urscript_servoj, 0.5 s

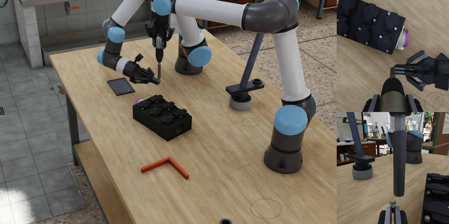R joints -11 21 119 65 52 9, 354 -187 875, -62 75 -20, 77 64 1, 3. L joints 53 20 72 91 91 92, 343 -164 1074, 2 1 -100, 63 -78 0, 34. Camera 1084 1538 1946, -35 -76 -55, -91 41 2
servoj([-0.1877, 0.3657, 2.0815, 1.1308, 0.9031, 0.1586]) # right
rq_move(247) # right
servoj([0.9191, 0.3444, 1.2499, 1.5956, 1.5904, 1.6005]) # left
rq_move(155) # left

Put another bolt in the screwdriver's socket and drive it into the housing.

servoj([-0.1859, 0.3590, 2.0859, 1.1314, 0.9003, 0.1608]) # right
rq_move(255) # right
servoj([0.9228, 0.3456, 1.2455, 1.5918, 1.5907, 1.6478]) # left
rq_move(183) # left
